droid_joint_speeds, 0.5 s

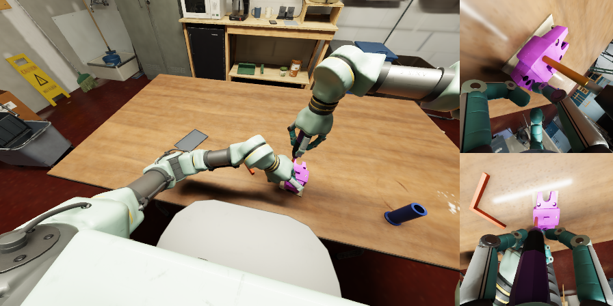R joints 105 33 -99 106 -113 105 -7, 475 -138 186, 1 -2 -100, -70 -72 1, 35, tips 0 -25 146, 22 13 146, -22 13 146. L joints 51 12 -67 115 -160 89 41, 424 -145 74, 23 -64 -73, 88 -18 43, 9, tips 0 0 147, 16 -10 109, -16 -10 109. Torso joints 297. Base. Camera 101 16 566, 61 14 -78, 22 -98 0

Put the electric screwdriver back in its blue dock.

[0.00, 0.00, 0.00, 0.00, 0.00, 0.00, 0.00, 0.90, 0.000, 0.006, -0.002, -0.006, -0.003, -0.001, 0.003, -0.006, -0.001, 0.00, 0.00, 0.00, 0.00, 0.00, 0.00, 0.00, 0.93, 0.000, 0.000, 0.000, 0.000, 0.000, 0.000, 0.000, 0.000, 0.000, 0.000, 0.000, 0.000, 0.000]
